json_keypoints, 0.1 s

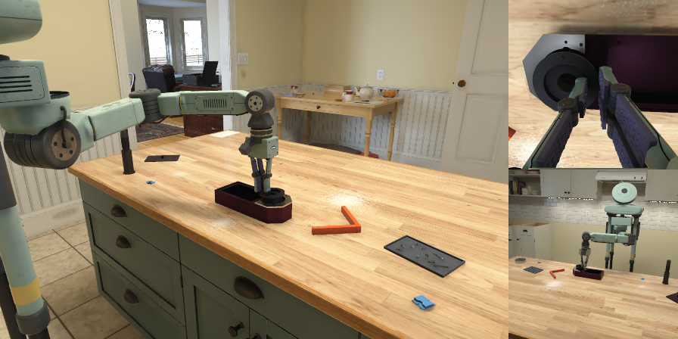R 721 -208 847, 0 -5 -100, -1 100 -5, 12. Base. Camera -7 -844 1222, 70 64 -32, 68 -74 -1
{"arm": {"points": [720.2, -202.1, 966.4, 720.8, -224.5, 847.4, 720.6, -192.2, 845.7]}, "base": [0.0, 0.0, 0.000]}

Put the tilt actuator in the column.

{"arm": {"points": [720.7, -207.9, 966.0, 720.8, -219.4, 846.2, 720.7, -199.4, 845.9]}}
